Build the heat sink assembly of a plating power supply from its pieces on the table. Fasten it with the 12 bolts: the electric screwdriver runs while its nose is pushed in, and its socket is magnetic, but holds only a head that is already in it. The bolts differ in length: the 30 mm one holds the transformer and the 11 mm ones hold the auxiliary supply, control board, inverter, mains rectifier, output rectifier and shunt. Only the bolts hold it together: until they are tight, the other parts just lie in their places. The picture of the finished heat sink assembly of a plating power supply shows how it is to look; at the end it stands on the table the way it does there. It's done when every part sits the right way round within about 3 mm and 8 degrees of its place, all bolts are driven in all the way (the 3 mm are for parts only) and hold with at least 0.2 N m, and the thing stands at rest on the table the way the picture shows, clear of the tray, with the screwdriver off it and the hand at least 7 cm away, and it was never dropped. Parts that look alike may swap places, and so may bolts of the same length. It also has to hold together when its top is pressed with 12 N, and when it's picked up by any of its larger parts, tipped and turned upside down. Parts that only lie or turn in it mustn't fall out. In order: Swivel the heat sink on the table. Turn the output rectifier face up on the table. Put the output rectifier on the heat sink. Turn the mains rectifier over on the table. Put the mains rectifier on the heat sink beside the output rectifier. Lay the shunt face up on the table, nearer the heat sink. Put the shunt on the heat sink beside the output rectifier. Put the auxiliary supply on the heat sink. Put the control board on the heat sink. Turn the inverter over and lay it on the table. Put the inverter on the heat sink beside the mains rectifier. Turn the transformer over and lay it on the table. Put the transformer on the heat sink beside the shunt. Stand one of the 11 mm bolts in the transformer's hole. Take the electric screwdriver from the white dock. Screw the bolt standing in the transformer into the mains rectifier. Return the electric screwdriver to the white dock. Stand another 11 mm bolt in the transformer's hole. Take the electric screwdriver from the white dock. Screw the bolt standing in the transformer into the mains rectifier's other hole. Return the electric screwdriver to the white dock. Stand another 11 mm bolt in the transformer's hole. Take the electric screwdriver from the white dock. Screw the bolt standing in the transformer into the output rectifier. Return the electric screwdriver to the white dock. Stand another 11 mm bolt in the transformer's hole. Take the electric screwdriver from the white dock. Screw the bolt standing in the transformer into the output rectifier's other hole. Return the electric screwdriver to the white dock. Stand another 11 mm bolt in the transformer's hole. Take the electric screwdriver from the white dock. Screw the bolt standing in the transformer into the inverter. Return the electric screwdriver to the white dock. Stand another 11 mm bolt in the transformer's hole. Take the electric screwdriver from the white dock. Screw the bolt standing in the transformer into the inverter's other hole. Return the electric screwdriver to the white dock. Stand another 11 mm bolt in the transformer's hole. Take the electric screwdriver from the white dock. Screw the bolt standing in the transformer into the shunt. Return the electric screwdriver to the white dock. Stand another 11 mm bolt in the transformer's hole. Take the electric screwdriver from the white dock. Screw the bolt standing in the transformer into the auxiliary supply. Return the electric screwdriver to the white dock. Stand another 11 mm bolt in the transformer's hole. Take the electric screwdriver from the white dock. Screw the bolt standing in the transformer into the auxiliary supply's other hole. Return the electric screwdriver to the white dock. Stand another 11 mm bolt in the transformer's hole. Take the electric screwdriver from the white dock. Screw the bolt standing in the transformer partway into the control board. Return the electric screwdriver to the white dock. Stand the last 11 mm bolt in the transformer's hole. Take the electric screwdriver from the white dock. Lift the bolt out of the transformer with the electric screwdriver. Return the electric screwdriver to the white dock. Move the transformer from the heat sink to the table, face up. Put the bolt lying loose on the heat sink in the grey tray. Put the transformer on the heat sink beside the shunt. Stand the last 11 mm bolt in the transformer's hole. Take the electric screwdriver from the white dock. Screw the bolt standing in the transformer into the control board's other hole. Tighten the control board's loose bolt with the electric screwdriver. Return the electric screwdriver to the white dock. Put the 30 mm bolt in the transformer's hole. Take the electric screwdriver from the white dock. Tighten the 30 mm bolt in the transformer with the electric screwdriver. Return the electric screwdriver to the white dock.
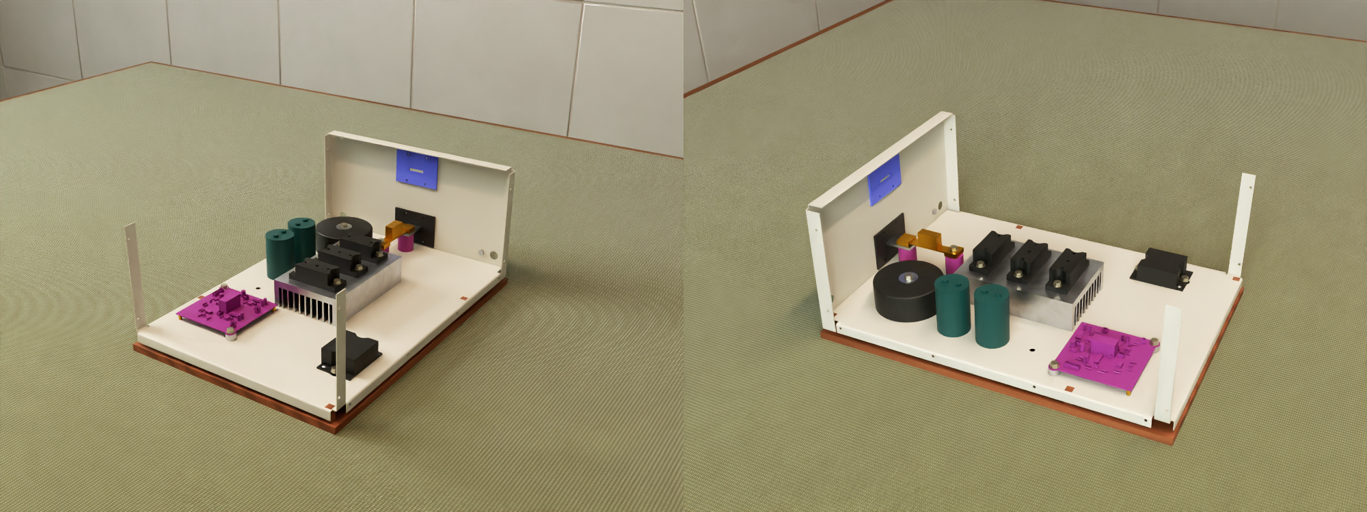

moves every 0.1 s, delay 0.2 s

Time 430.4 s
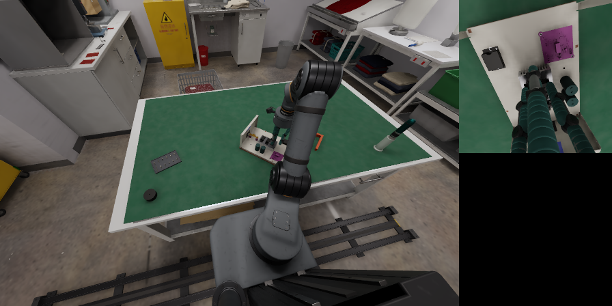C553 R567661395500600500496500400035e558551349

hold
R500501500
R500501500
hold
